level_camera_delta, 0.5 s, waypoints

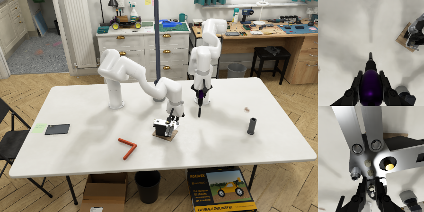R 86 1044 1354, 3 97 24, -90 -8 43, 18. L 251 925 1440, 0 100 0, -100 0 -6, 35. Camera 1938, -1 58 82, 100 2 0

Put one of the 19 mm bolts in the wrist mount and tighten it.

R499481500500500500501 L500499500500500500465
